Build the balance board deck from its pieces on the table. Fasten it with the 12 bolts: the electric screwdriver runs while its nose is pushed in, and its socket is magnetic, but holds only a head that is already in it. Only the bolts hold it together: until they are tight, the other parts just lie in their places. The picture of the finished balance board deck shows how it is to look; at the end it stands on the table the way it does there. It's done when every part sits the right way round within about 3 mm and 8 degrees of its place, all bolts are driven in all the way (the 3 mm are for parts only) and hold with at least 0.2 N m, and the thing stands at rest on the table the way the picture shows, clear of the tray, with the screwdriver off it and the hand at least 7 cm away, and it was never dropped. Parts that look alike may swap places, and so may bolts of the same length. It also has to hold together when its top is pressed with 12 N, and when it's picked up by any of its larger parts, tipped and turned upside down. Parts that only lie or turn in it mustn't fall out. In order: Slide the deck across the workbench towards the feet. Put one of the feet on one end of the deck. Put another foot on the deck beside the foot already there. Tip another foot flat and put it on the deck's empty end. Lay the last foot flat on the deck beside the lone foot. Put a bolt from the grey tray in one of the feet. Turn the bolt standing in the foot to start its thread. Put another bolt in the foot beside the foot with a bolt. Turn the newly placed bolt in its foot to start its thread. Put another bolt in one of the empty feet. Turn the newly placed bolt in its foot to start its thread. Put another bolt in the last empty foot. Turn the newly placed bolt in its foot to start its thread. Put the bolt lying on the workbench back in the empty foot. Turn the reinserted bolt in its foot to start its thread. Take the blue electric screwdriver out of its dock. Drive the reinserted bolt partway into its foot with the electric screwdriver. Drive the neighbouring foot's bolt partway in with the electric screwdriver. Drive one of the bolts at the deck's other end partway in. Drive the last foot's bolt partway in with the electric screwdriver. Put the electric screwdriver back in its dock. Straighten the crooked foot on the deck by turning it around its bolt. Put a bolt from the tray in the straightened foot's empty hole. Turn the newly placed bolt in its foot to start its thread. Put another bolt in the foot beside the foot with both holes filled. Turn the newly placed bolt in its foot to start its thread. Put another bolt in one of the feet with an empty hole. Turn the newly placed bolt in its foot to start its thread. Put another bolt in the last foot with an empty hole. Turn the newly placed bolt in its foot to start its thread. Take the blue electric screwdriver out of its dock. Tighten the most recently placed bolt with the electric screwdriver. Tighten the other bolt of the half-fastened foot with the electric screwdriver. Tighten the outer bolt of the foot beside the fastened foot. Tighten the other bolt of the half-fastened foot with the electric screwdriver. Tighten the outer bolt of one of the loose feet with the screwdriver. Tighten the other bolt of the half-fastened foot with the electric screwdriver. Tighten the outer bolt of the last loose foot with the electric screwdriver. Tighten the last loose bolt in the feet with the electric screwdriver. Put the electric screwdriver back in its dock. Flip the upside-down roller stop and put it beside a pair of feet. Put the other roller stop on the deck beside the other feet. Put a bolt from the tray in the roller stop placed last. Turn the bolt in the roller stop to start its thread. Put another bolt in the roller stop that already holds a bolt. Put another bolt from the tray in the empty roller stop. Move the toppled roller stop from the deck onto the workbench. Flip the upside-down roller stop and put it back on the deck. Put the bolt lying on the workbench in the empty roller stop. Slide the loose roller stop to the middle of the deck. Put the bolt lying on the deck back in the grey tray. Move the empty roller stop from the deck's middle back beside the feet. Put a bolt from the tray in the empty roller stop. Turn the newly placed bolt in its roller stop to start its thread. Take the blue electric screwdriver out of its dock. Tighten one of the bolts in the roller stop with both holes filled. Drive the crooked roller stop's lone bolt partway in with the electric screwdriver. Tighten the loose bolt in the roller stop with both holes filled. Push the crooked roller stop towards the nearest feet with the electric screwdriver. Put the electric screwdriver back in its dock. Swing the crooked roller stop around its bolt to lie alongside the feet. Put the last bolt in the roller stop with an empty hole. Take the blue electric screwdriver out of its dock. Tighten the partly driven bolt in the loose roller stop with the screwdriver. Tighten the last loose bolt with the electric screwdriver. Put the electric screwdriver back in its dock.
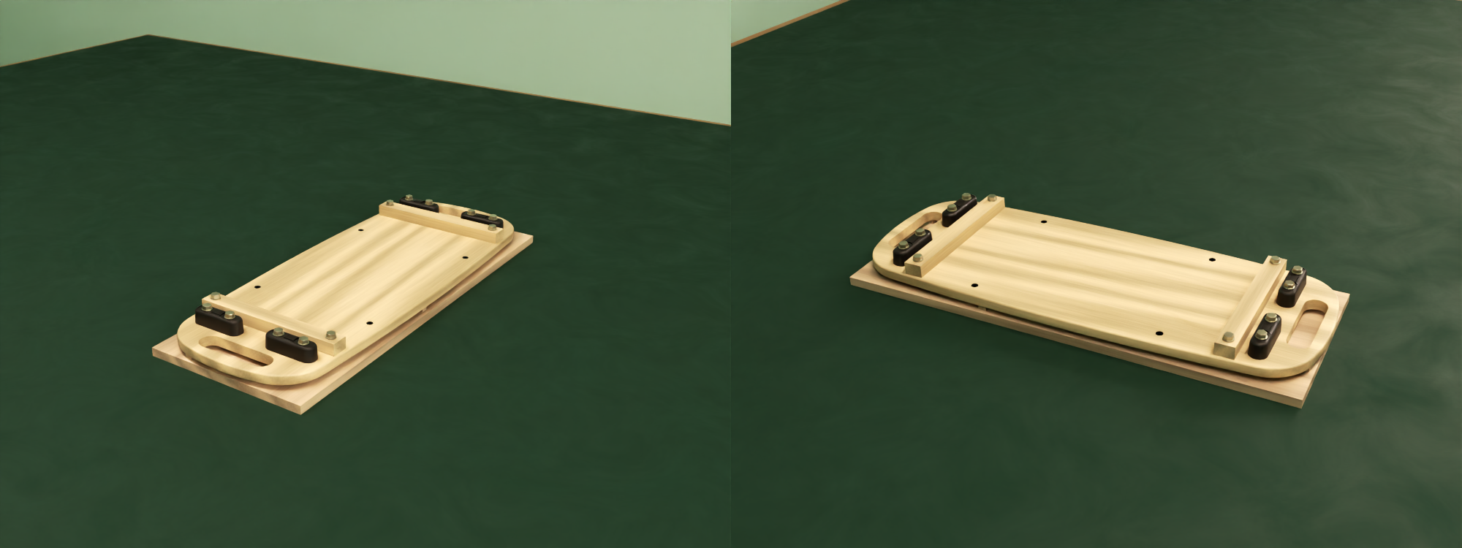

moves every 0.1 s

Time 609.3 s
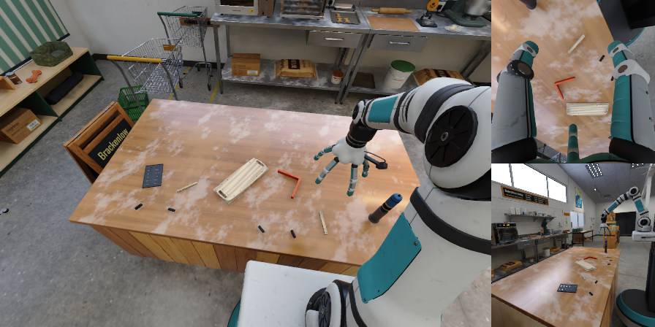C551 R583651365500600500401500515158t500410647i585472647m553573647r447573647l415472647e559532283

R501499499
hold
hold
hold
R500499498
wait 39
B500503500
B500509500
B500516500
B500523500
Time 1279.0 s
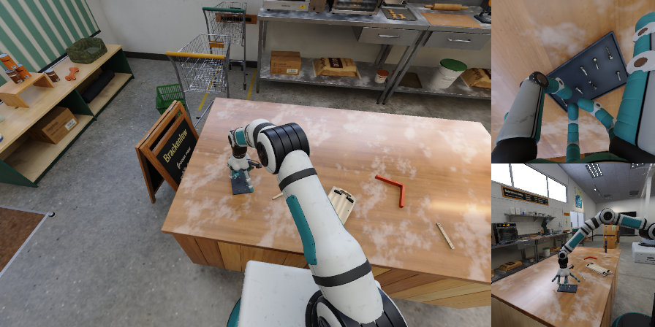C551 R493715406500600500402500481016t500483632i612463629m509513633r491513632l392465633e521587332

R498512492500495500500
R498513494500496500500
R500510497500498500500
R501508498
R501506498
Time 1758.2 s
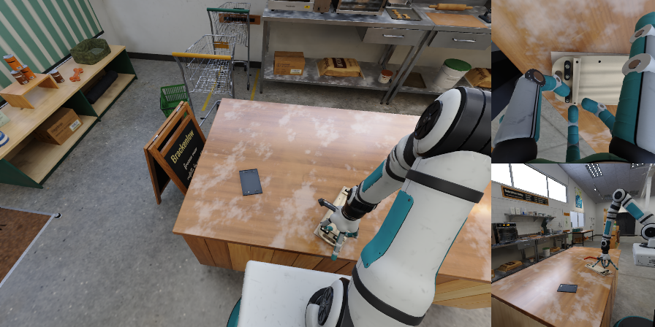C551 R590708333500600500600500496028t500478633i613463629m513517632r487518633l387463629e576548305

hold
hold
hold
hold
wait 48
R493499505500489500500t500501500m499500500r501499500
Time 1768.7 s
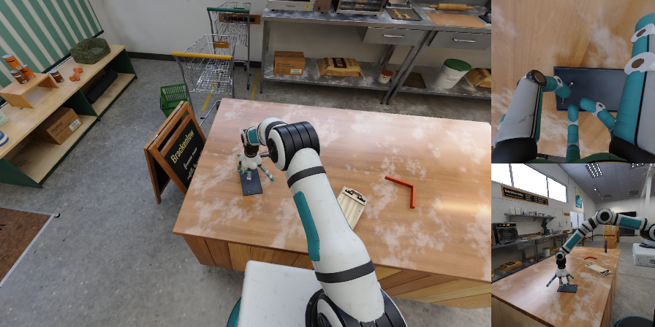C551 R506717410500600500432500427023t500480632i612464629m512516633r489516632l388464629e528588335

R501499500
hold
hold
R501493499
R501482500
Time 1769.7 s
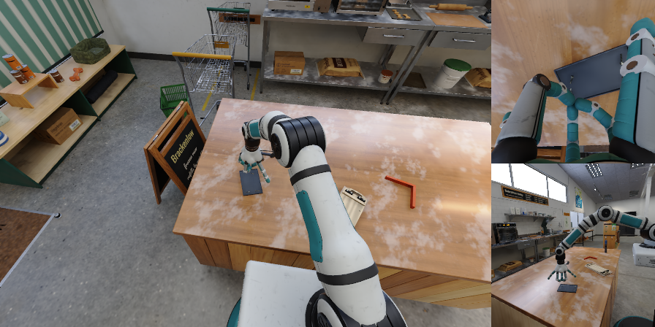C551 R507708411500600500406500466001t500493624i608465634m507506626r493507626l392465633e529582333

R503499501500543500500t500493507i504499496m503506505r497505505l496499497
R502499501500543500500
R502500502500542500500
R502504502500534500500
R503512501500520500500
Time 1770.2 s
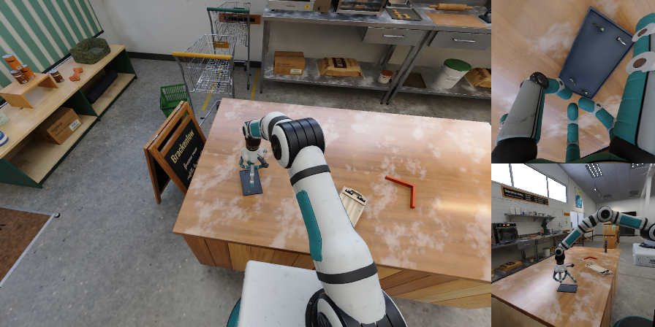C551 R508710412500600500407500536017t500484632i613464629m510513632r490513632l387464629e529584334

R503515501500509500500
R502511501500504500500
R501505500500502500500
hold
hold
hold
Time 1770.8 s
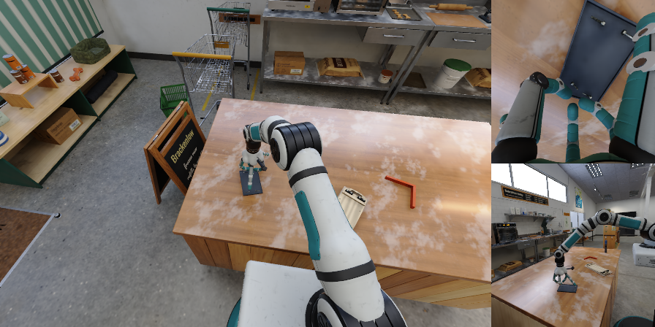C551 R508714413501600500409501542017t500484632i613464629m510513632r490513632l387464629e529588335

hold
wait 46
R501501498501501500500
R503508495502501500500
R505514493503501500500
R504514494503501499500
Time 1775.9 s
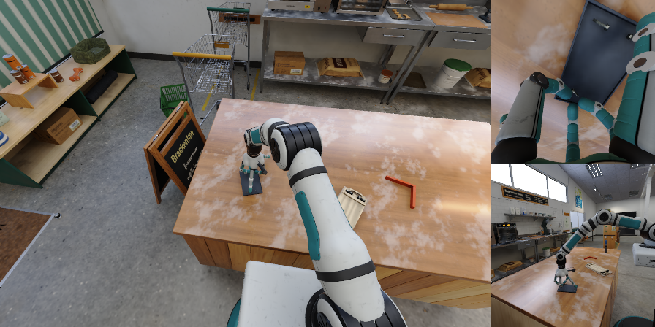C551 R510719411501600503410500543017t500484632i613464629m510513632r490513632l387464629e529588335

R502510497
R501508498
R501506499
R501503499i499500501
hold
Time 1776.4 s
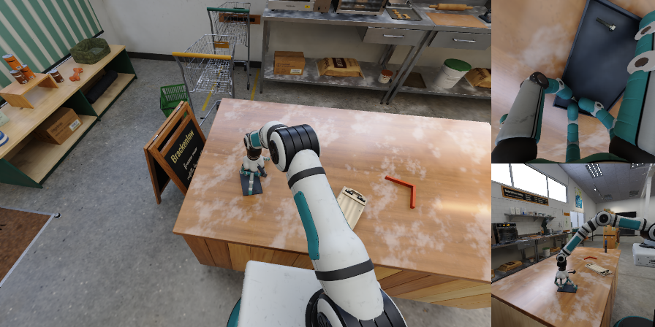C551 R510722411501600503410500543017t500484632i615463627m510513632r490513632l387464629e529591336

Ri498500502
Ri497500503
hold
Rt500502500m499499500r501499500
Rt500505500i498501502m497497500r503497500
hold
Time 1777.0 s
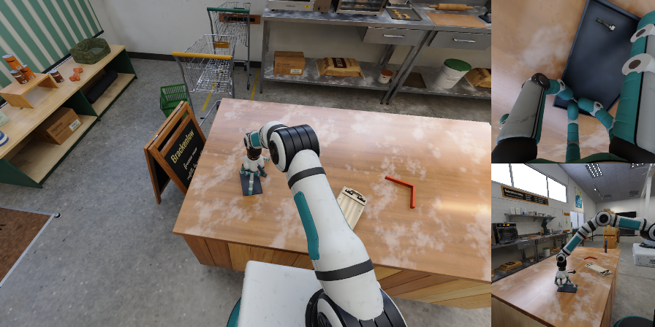C551 R510722411501600502410500543012t500487632i614463628m509512632r492512632l387464629e529591336

Rt500504500m497496500r503496500
Rt500501500i499500501m500499500r500499500
Rt500503498i497501503m499498498r501498498l502500502
Ri495501505r502498498l505501504
Ri493502506m498498499l506502505
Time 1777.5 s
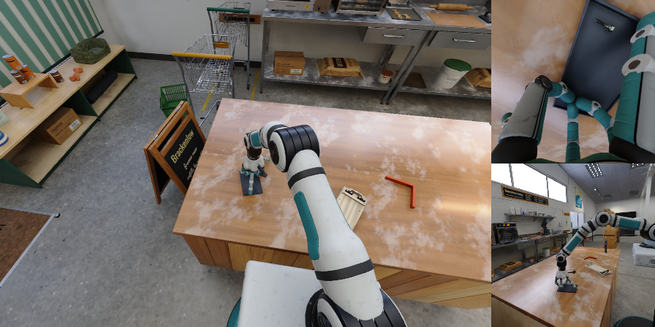C551 R510722411501600502410500543005t500491631i613464629m507509631r493509631l391464633e529591336

R501499499i492502507l506502505
R501497499i493502506
R500494499
R500492499t500501500i494502505l498499499
R501492499i494502505
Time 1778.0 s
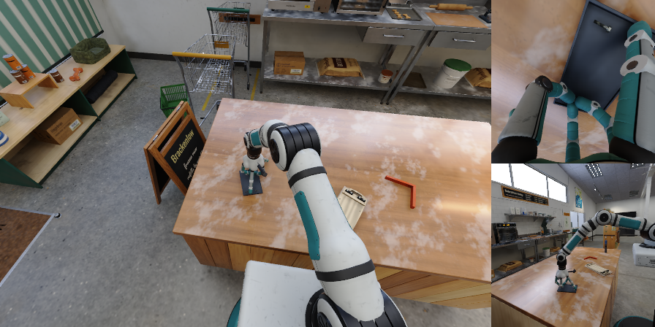C551 R510720411502600503410500543004t500491631i606466635m507509632r493508632l397467638e529589335

R501495499i494502504
hold
Ri498500501m498499499l501500501
Ri497501502l502501501
Ri497501502l501501501
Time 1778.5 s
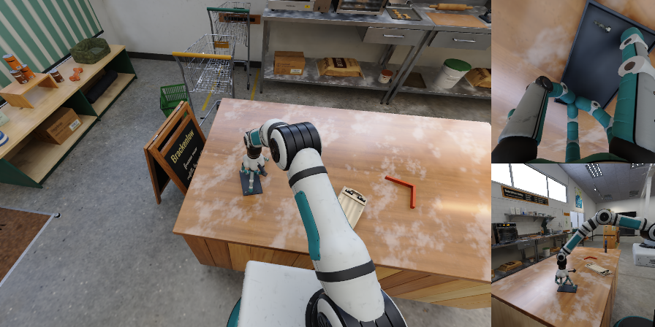C551 R510719411502600503410500543004t500491631i600468639m507509632r493508632l397467638e529588335

R501498499
R502491498l501500501
R505480495t500500501i500500499l500500499
R511471490i502499499l498499498
R518467484499501499500i503499498
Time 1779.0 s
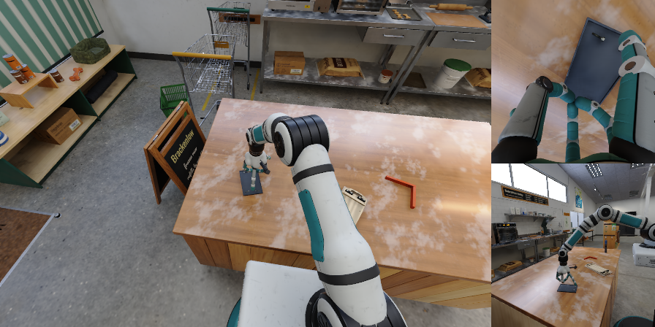C551 R513710408502600504410500543004t500491632i599468640m507509632r493508632l399467639e530581333

R526474477496502496500m499500499r502500499l495498496
R534485472492504492500i502499499m498499499
R538494468489505489500i502499499
R539498465487506487500l496499497
R541499464487507486500i501500499
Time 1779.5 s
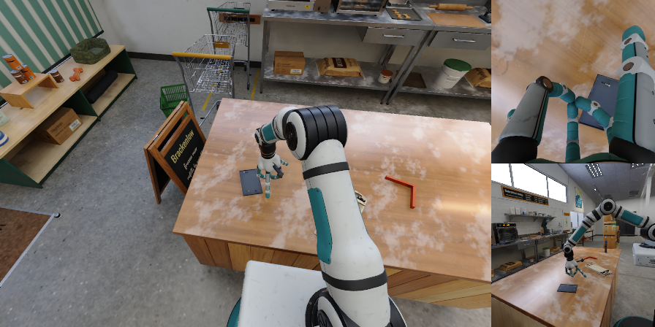C551 R532705392518597486416523549004t500491632i602467638m507509632r493509632l395466636e535572329

R543499465488507485500i501500499
R543499465488506485500m498500499l498499498
R543501464488506484500
R543502464489505484500
R542501464489505484500
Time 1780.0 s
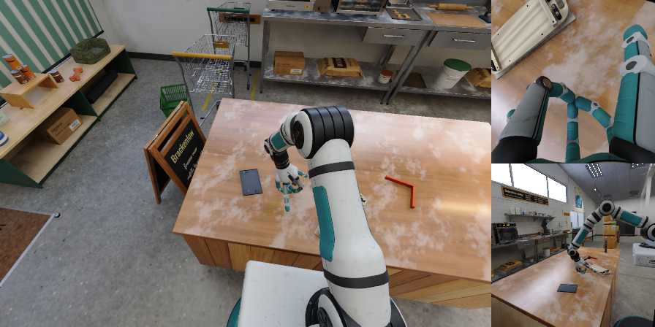C551 R555705372541584464432554549005t500491632i603467637m507509632r493509632l395466636e539573331

R542501464489505484500r502500500
R542503465489505483500
R541504465491504485500m499499500r501499500
R540504466493504487500
R535503470495502491500
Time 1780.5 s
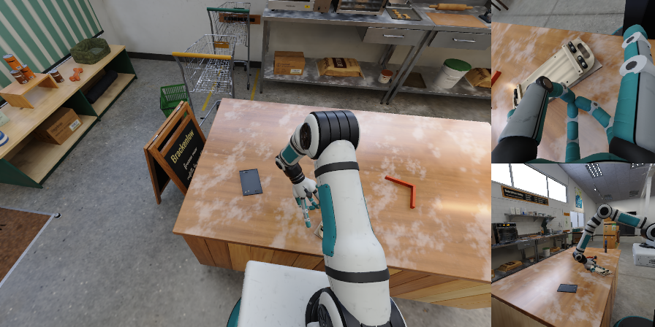C551 R577706354556564448453577543004t500491632i603466637m507509632r493508632l396466637e545578334

R528502475t500501499r502499499
R520501483499500499500
R513499489
R507499494
R502499498500500499500
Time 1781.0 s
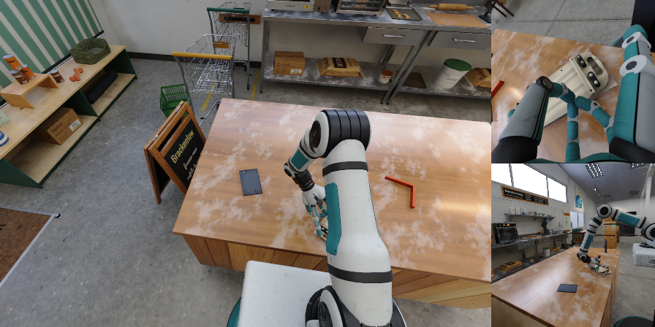C551 R585706347557562446455579542004t500492631i603466637m507508632r493508632l396466637e550577334

hold
hold
R501499499
Rm498499499
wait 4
Rt500500501
hold
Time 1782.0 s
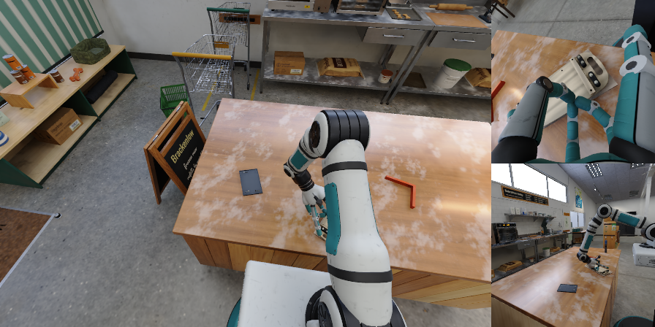C551 R585706347558561446455579542004t500492631i603466637m507508632r493508632l396466637e549577334

hold
R500500493
R500501483t500501499
R500503479
R499506483
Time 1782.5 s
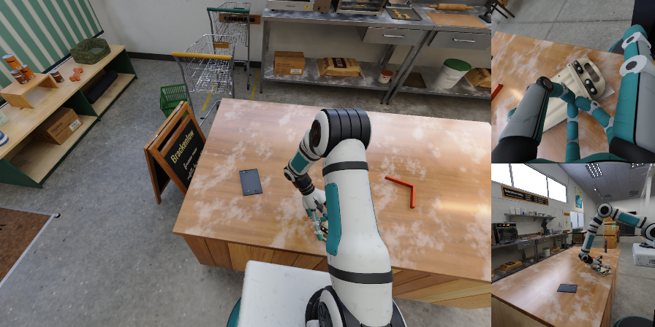C551 R585707342558561446455579542004t500492632i603466637m507508632r493508632l396466637e549576333

R499509490
R500512495
R501510498
hold
hold
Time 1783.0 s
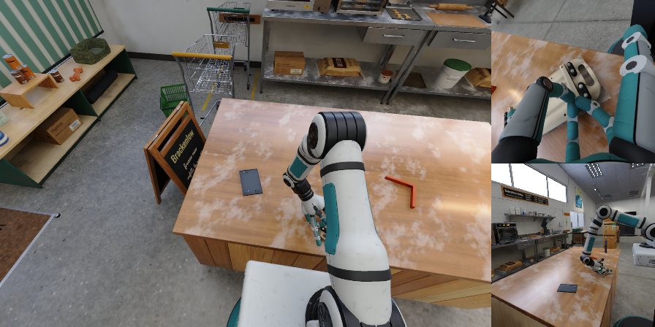C551 R584712339558561446455579542003t500492632i603466637m507508632r493508632l396466637e549579335

hold
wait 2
R501500500
R501501500
R501502499
R501502499501500501500
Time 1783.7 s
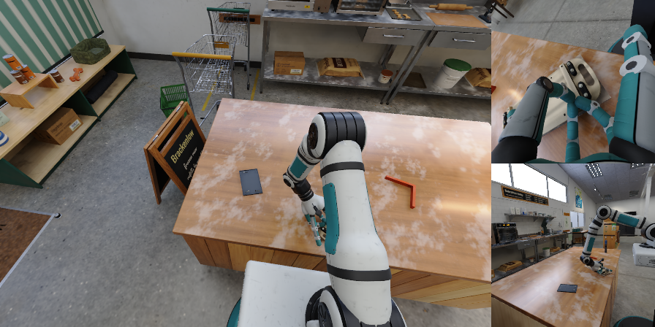C551 R584713340558561446455579542003t500492632i603466637m507508632r493508632l396466637e549579335

R501502499
hold
Rm498500499
hold
hold
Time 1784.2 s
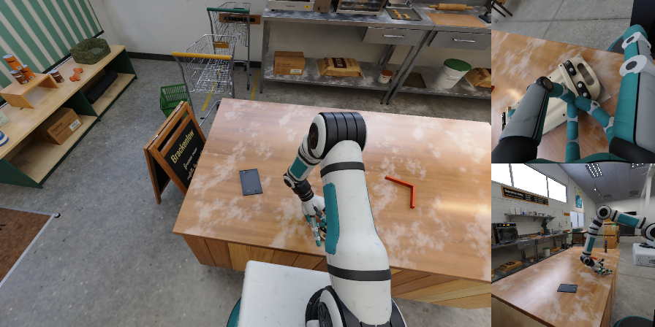C551 R585713340557562447455578543003t500492632i603466637m507508632r493508632l396466637e549579335

Rm499499499
hold
R500499499499500499500
hold
hold
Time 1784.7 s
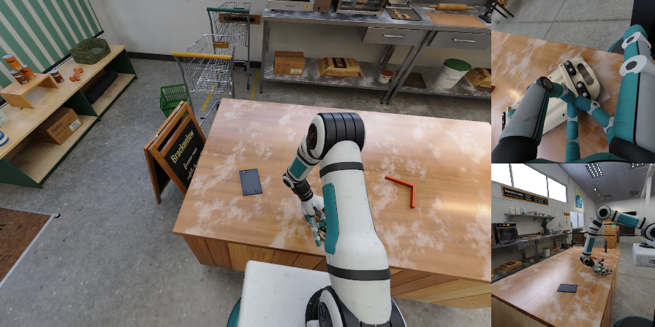C551 R584713340558561446455579542003t500492632i603466637m507508632r493508632l396466637e549580335

R501499498
hold
R501499499
hold
hold
R501500499501501501500
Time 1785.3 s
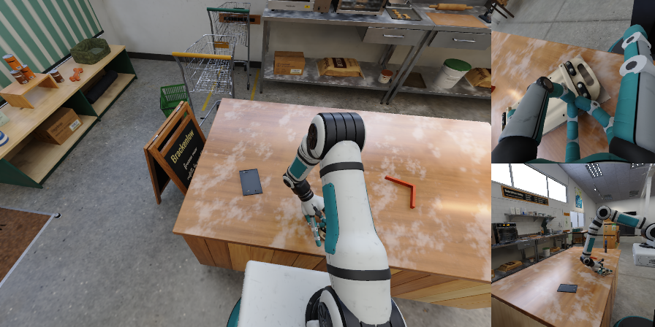C551 R584713339558561446455579542003t500492632i603466637m507508632r493508632l396466637e549580335

hold
hold
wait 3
R501499499l496499497
R501499499500499500500t500499500i502499499m499500500
Rt500497501i506498495m500501500r500502500l493498494
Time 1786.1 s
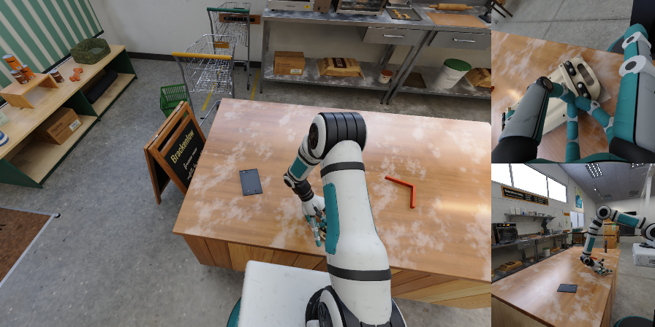C551 R585713339558562447455579542003t500492632i605466636m507508632r493508632l393465635e549580335

Rt500495501i508497493m501502500r499503500l494498494
Ri505498496m501503501l496499496
R500499499i506498495m501502500r499503500l497499497
R499499500i504499496r499501500
Ri503499497
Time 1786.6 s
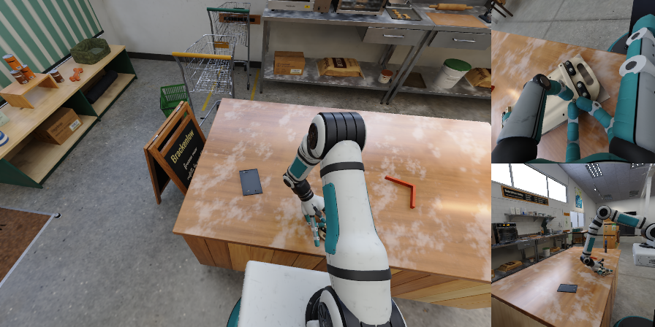C551 R584713340558562447455579542010t500487633i611464631m508511632r492511632l390464632e549580335

R500499500
R500499500i504499496l496499496
Rt500498500i503499497m501501500r500501500
hold
Ri503499497m501501500
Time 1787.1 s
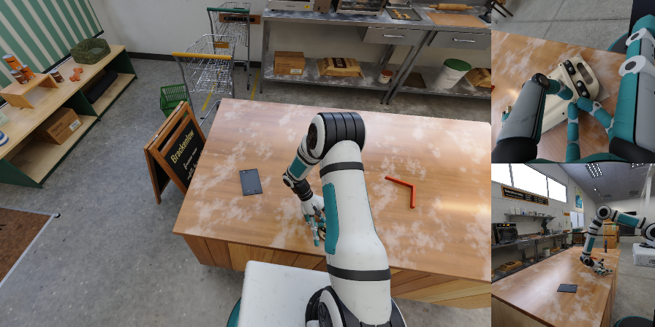C551 R584713340558562447455579542012t500485633i611464631m509511632r492511632l389464631e549580335

hold
Rt500499500m501501500r499501500
R500498499t500498500m501502500r498502500
R500497499t500499500m500501500r499501500
R501497499t500497500m501502500r498502500
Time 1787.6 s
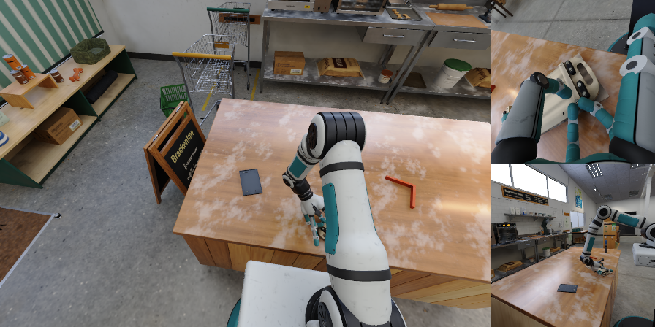C551 R584712340558562447455578542016t500484633i612464630m509513632r491513632l389464631e549579335

R501497499t500499500r499501500
R501496499t500497500m502503500r498503500
R501495498
R501494498t500498500
R501492498
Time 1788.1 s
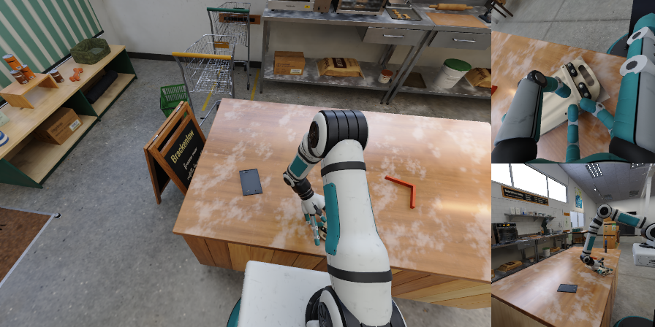C551 R584711340558562447455578542022t500481633i612464630m511516632r489515632l389464631e549577334

R501489499
R501486500
R501490500
hold
R501499499
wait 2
Rt500499500
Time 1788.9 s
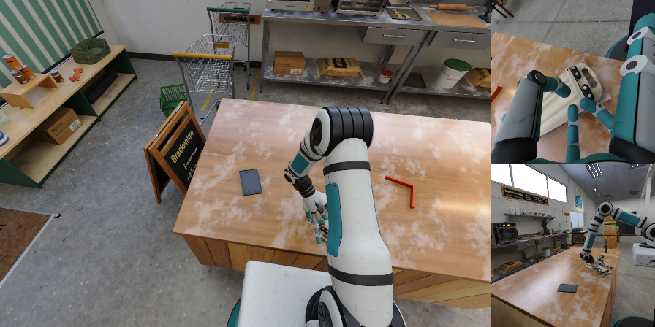C551 R584706340558562447455579542023t500480633i612464630m511516632r488516632l389464631e549574332

R502498498509506500500t500498500m502502500r499502500
R503497496522514501500
R504496494530520503500
R504496494530523505500
R504496495528526505500
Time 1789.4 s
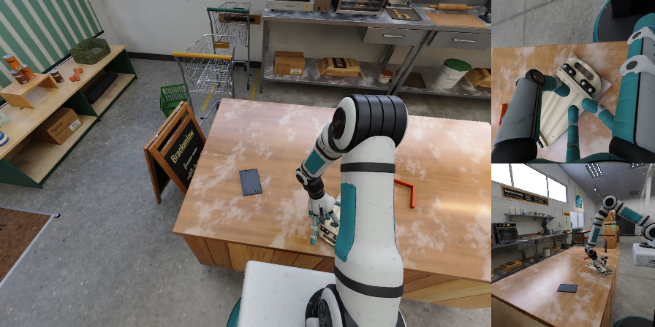C551 R585705339542582461469554578027t500478633i612464630m513518632r487518632l389464631e556561323

R504497496526527505500
R504497495524529505500
R504497495521532505500
R503498495519535504500
R503498496516536503500
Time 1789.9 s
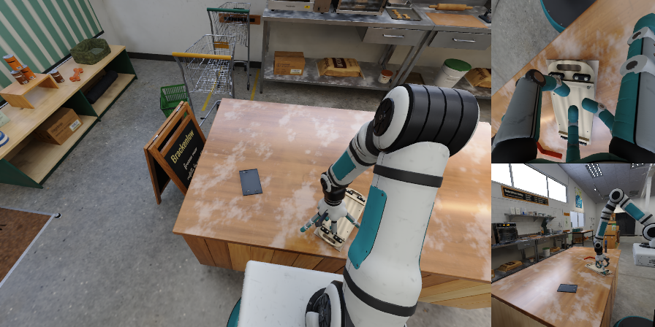C551 R586705337519597482520514597028t500478633i612464630m513518632r487518632l389464631e565550312

R504498496513538502500
R504498496511540502500
R503499496510542501500
R502499497508543501500
R502498496507543502500
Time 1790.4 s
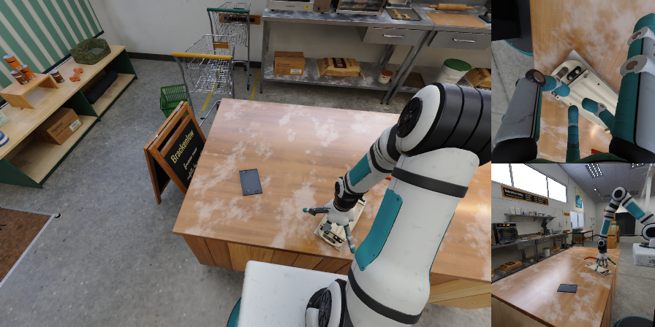C551 R587704336507600493582498557028t500478633i612464630m513518632r487518632l389464631e570547306

R503498496507542502500
R503497495505537503500
R503497494504529503500
R503498495502520502500
R503499497501512501500
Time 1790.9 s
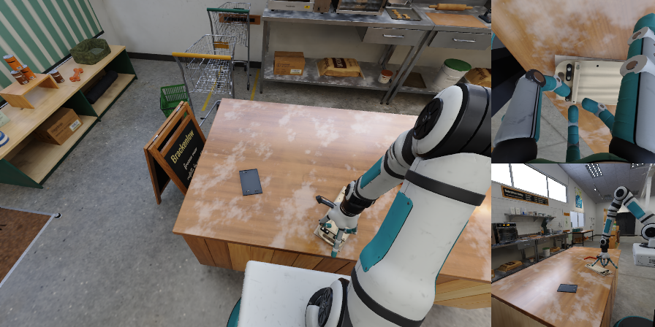C551 R588703334500600500600500498028t500478633i612464630m513518632r487518632l389464631e573545303

R502499498501506500500
hold
hold
hold
hold
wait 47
